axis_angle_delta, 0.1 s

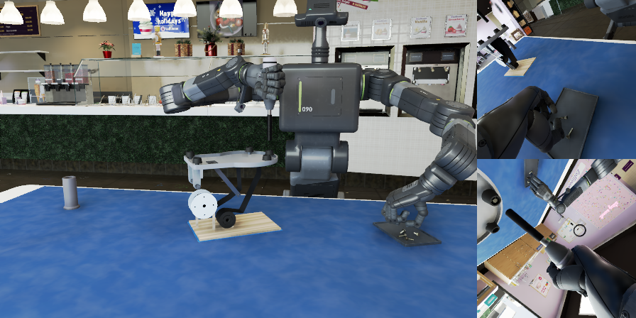R 552 -140 369, 100 1 -9, -2 99 -13, 0, tips 36 65 102, 20 36 72, 5 34 71, -9 29 67, -21 28 66. L 527 203 21, -13 5 -99, 31 95 1, 3, tips 17 -34 106, 18 -60 108, 6 -44 74, -10 -40 66, -21 -39 60. Base. Camera 1491 -43 381, -97 -17 -20, -18 98 -1

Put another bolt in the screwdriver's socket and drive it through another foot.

right position: 0.0 0.0 0.0; rotation: 0.07 0.99 -0.15 0.4; thumb: -0.2 0.6 -0.4; index: 0.1 0.9 -1.8; middle: 0.0 0.8 -1.6; ring: -0.2 1.5 -1.3; little: -0.1 1.2 -2.0
left position: -0.3 0.0 -0.2; gripper: 0.2; thumb: 0.0 0.0 0.0; index: 0.0 0.0 0.0; middle: 0.0 0.0 -0.1; little: 0.0 0.0 0.0
base: 0.0 0.0 0.0
